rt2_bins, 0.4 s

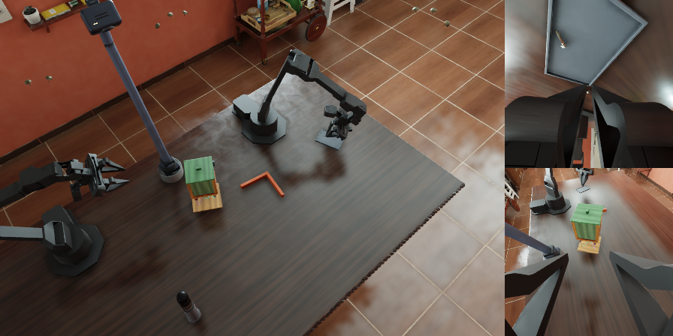R 136 -195 323, 20 75 -63, 97 -25 1, 50. L 309 627 49, -41 -36 -84, 67 -74 -1, 6. Camera 941 -272 1317, -46 34 -82, 63 77 -3

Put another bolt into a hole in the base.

0 128 128 128 128 128 128 60 148 105 132 132 112 100 249
